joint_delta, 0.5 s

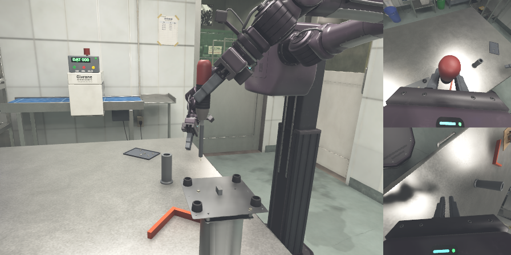R joints 24 61 -61 118 -33 -21 -37, 391 -92 61, 30 54 -79, 41 67 62, 9. L joints 38 105 -33 107 -48 26 82, 503 427 370, 58 -36 -73, -53 -85 1, 33. Torso joints 756. Base. Camera 687 989 447, -27 -93 -25, -96 27 3

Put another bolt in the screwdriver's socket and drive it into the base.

R620386563336222494886501 L386437664301396452463467 B500500500
